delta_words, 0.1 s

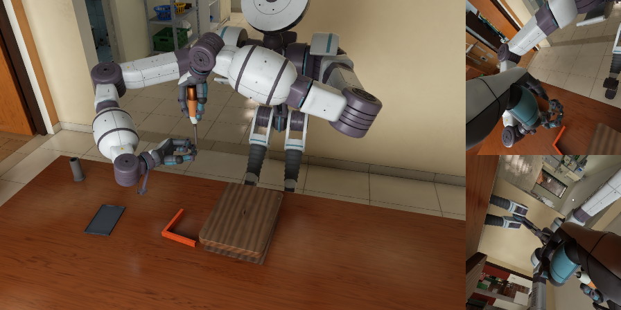R -138 729 1101, 100 4 7, -6 -10 99, 0, tips 24 51 133, 28 66 135, 9 55 83. L -137 579 1104, -2 99 -12, 63 -9 -77, 24, tips 21 -34 152, 33 -79 154, 9 -79 154. Base. Camera 971, -1 56 83, 100 2 0

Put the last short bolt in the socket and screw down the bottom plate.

R right 5 up 2 away 1 tipaway 0 open 1t500503499i500498499m500500500 L up 1 close 15t500476492i498511497m500510497 B500500500
